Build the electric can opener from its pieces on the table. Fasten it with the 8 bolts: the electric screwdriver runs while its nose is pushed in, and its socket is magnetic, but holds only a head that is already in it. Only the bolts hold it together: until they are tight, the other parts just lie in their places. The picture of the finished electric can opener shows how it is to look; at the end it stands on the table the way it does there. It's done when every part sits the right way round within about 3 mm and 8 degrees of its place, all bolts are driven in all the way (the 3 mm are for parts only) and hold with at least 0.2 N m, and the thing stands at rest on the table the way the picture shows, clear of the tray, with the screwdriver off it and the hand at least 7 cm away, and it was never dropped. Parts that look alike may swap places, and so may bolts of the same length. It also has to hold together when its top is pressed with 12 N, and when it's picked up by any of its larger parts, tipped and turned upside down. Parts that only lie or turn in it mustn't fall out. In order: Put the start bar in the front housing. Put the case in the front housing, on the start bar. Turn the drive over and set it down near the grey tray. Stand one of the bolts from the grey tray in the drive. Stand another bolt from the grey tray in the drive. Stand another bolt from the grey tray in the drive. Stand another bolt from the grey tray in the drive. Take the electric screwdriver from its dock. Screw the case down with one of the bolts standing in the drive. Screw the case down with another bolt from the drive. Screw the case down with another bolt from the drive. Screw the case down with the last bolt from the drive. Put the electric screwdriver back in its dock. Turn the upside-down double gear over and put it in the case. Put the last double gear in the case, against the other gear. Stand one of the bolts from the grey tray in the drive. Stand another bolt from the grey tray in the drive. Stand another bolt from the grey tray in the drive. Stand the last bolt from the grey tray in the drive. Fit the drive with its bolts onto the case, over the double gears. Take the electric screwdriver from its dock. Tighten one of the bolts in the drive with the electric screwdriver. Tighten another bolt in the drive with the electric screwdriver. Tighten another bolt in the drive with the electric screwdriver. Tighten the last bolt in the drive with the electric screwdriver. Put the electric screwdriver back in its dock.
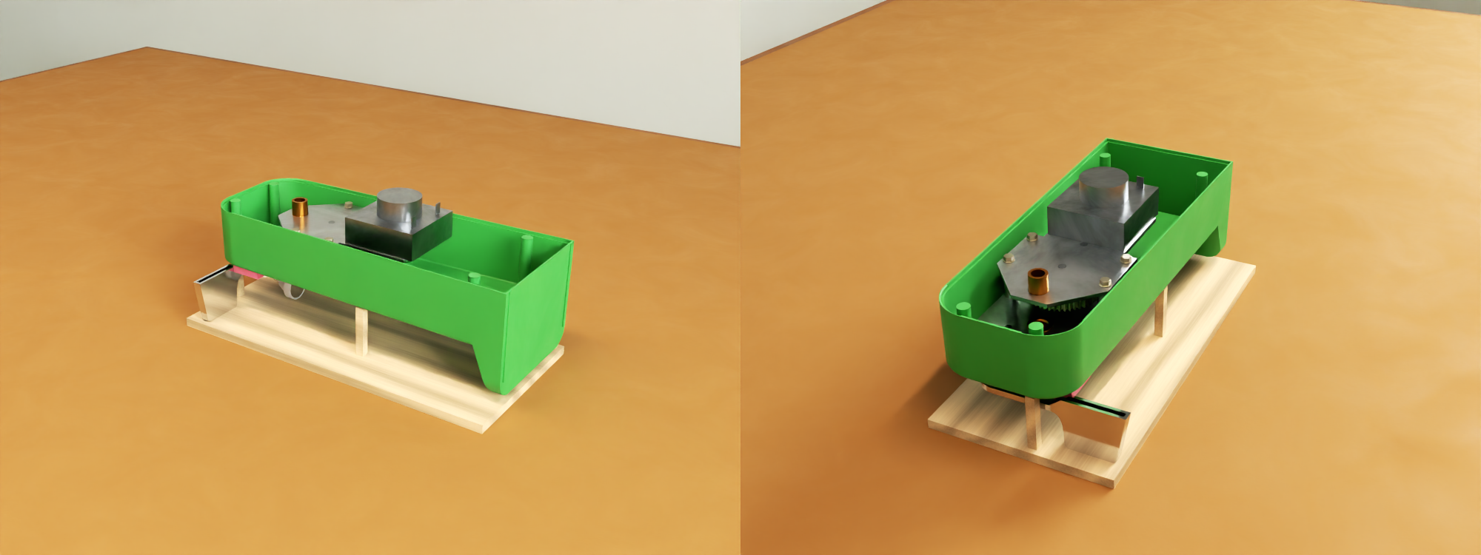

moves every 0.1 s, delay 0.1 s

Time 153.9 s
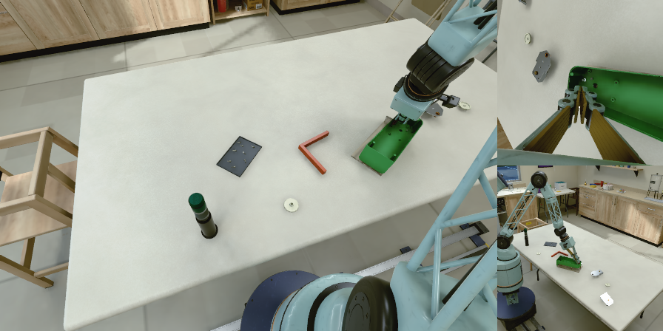C557 R635645394540584537440554442001e587462326 E502557

hold
hold
R500500500
R500497499
R500496499
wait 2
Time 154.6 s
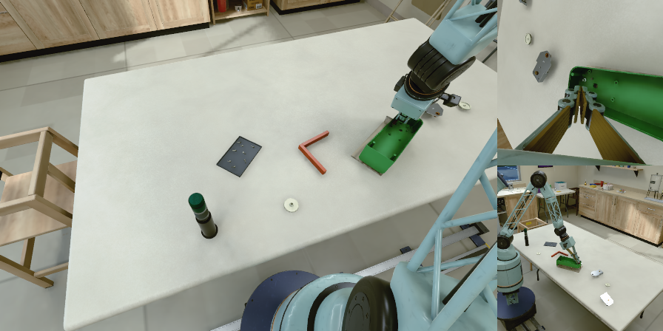C557 R635644394540584537440554441001e587462325 E502557

hold
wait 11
R500500501
R500501501
R500502501
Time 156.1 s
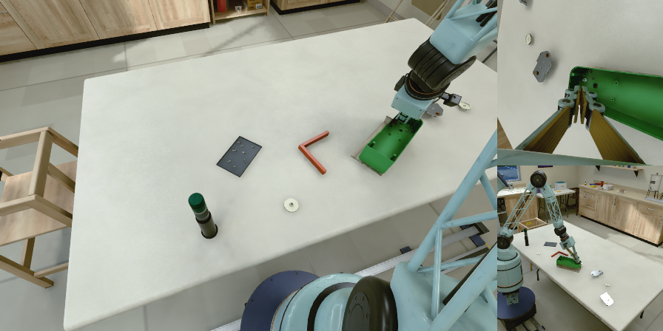C557 R635644394540584537440554441001e587462325 E502557

R499502501
R499502500
hold
R500501500
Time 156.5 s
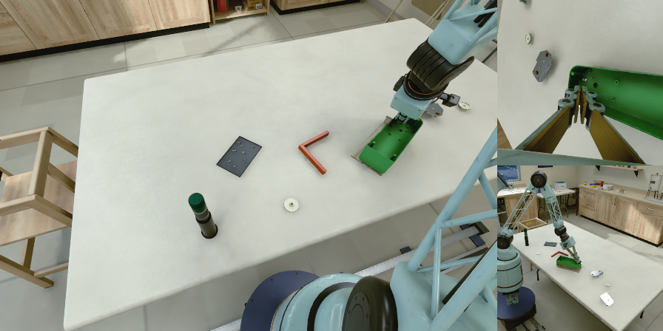C557 R635645394540584537440554441001e587462326 E502557

hold
hold
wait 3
R500501500
hold
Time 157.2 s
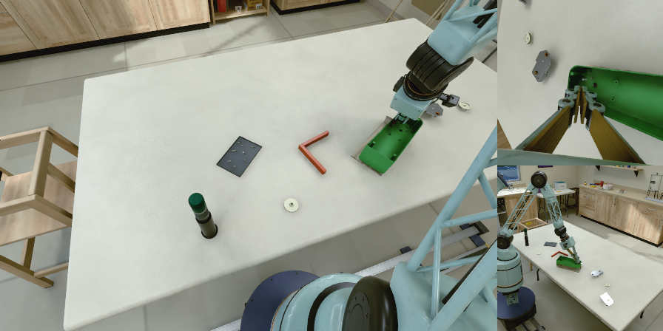C557 R635645394540584537440554441001e587462326 E502557

hold
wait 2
R500501500
hold
hold
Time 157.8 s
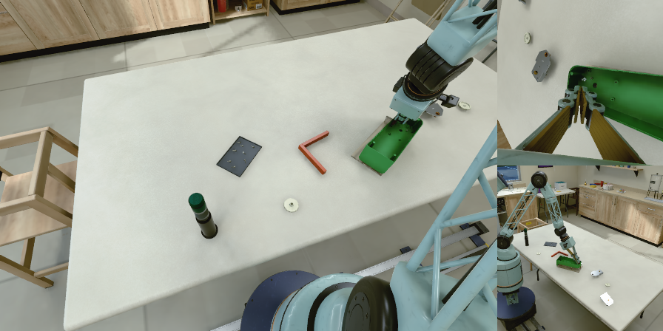C557 R635646394540584537440554441001e587463327 E502557

R500500500
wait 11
R500500500500500500514
hold
R500500499
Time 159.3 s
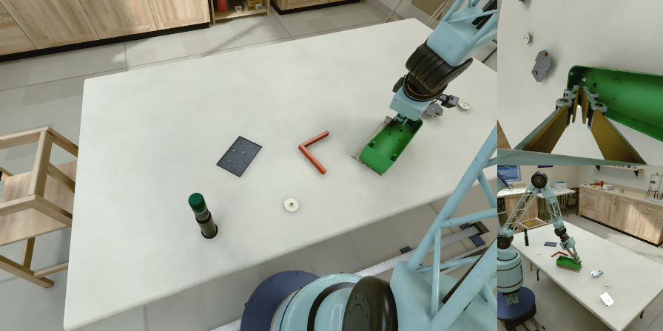C557 R635646394540584537440554441020e587463327 E502557

R500500500500500500487
hold
hold
hold
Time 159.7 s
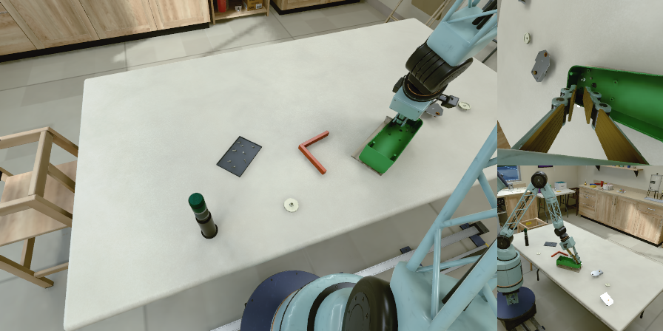C557 R635646394540584537440554441005e587463327 E502557

hold
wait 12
R499498498
R497493496
R495488494
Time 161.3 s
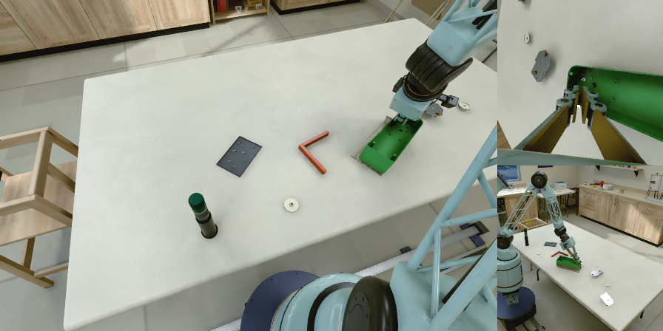C557 R635645393540584537440554441005e586462325 E502557

R494486494
R494486493
R494487492
R496490493
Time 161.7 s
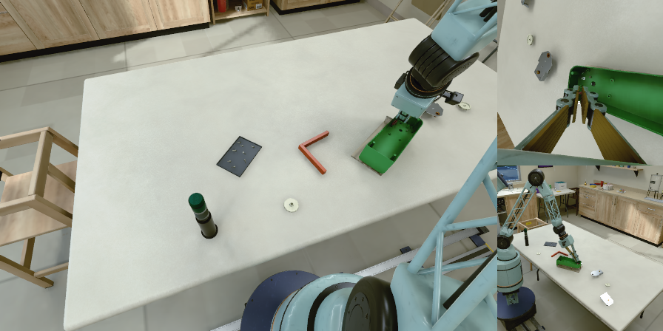C557 R632640391540584537440554441006e583457319 E502557

R498494497
R500499500
hold
hold
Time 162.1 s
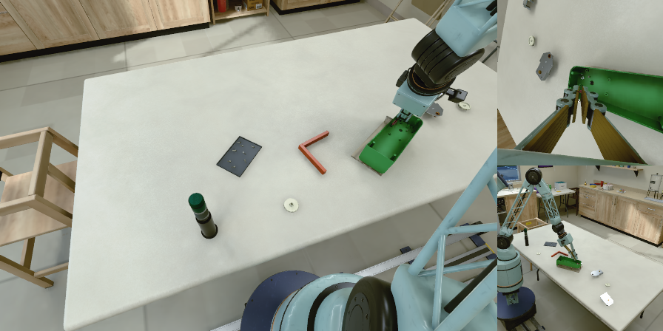C557 R632637390539584537440554441005e582456317 E502557

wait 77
R501500500
R507498502501501499500
R515496504502504499500
R527494507505511499500
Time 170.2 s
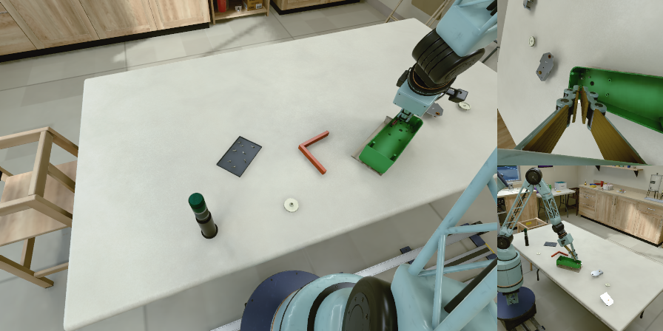C557 R633637390541583537440555442006e583456317 E502557

R536494509507518499500
R542495511509524499500
R545495511510528498500
R544495511511530497500
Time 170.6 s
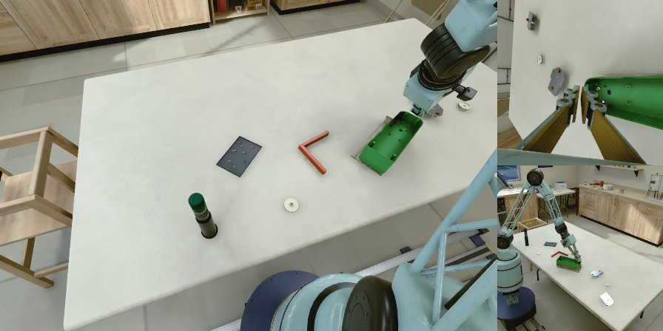C557 R648635394550580533427559467006e587460322 E502557

R541496511510531497500
R539497510510531497500
R537499509511531497500
R537500508511530496500
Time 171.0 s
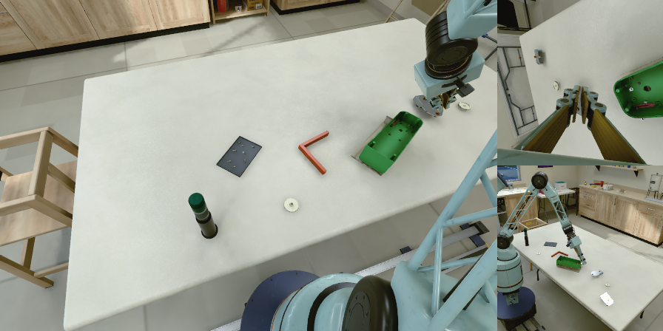C557 R665633398562576520422562508006e591466330 E502557

R536500508511530497500
R534501508511530497500
R533501507511530498500
R532502507511530498500
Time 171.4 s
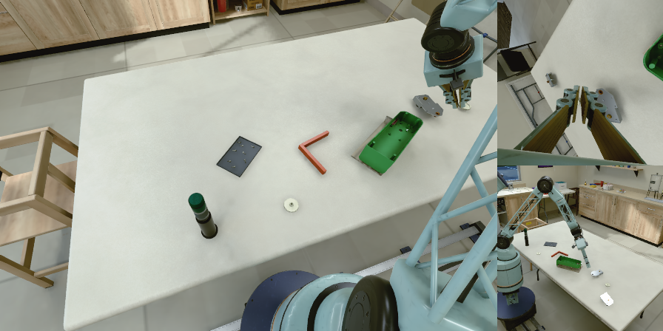C557 R680634402568573503435558549006e596475340 E502557

R532501507511530499500
R530502507512529499500
R530502507512529500500
R530502507512528501500
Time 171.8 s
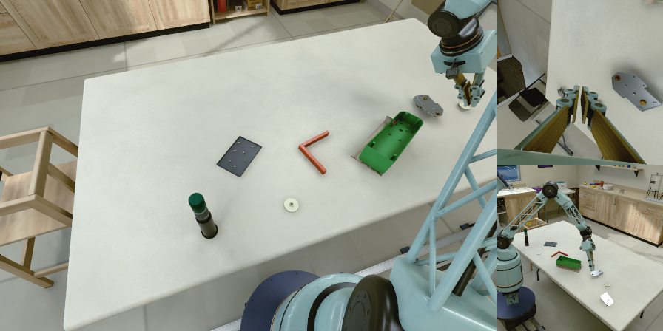C557 R693634405565575486463547580006e605484347 E502557

R530503507512528502500
R529504507513528502500
R529504508513527503500
R530504509513527504500
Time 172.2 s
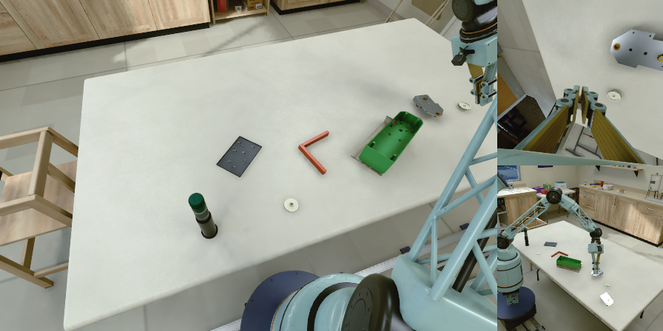C557 R705635408553581474499531595006e616493350 E502557

R530504509513527505500
R531505509514527505500
R531505508514526506500
R534505508515526507500
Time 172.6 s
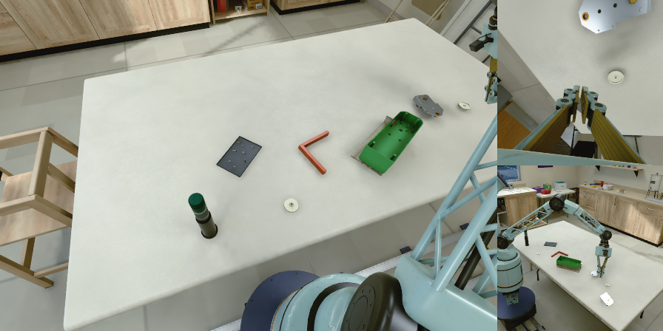C557 R717637412535589472535516592006e631504351 E502557

R536506509515526509500
R539508509515525510500
R541511510516524510500
R542512510516522510500
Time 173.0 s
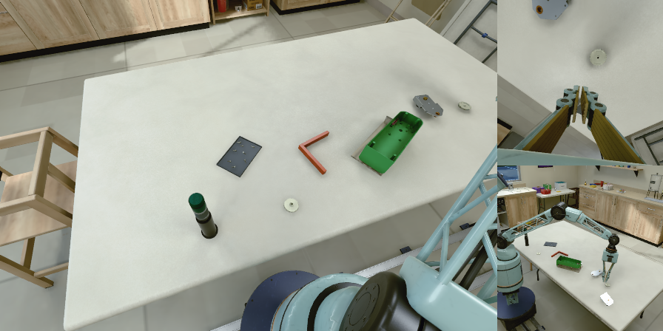C557 R732639416513597480566506575006e649519348 E502557

R541511510516520509500
R537512509513514506500
R531512507509508502500
R522510506506504499500
